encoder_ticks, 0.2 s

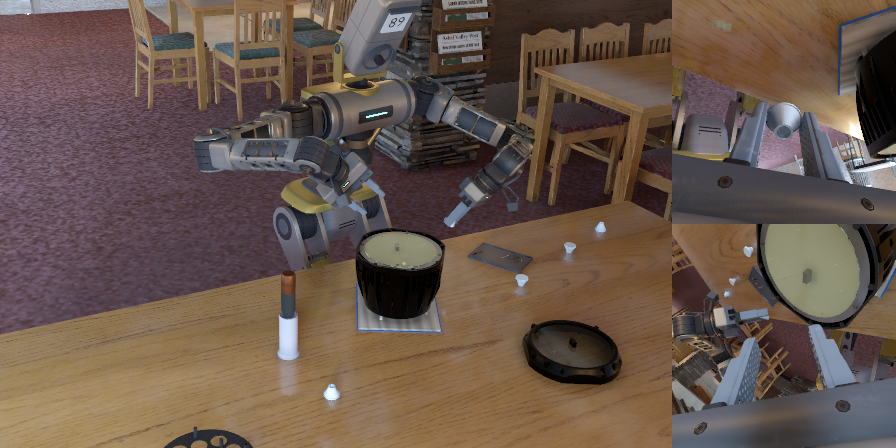R joints 96 75 -83 94 137 -83 40, 423 -278 293, 3 75 -67, -31 -63 -72, 45. L joints 67 30 -67 94 105 -90 82, 382 37 143, -40 -43 -81, 40 -87 27, 31. Torso joints 363. Base. Camera 1605 -1303 991, -71 56 -44, 61 79 2
3138,2904,1105,3117,3605,1102,2505,45,2812,2394,1282,3121,3248,1021,2979,31,363,0,0,2048

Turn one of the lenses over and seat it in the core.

3075,2903,1126,3185,3711,1224,2479,45,2781,2417,1338,3111,3342,1061,3067,21,363,0,0,2048
